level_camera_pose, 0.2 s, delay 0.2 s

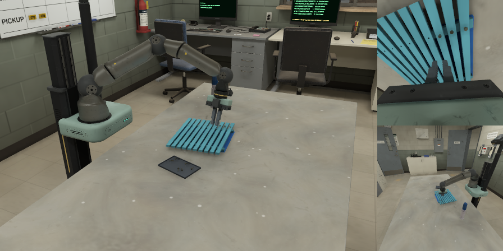R 114 659 1443, -20 95 -22, 85 6 -52, 11. Base. Camera 725, -1 42 91, 100 2 0
R528665611480595478585506448011 B500500500

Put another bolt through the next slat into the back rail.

R521665599493600499575505434011
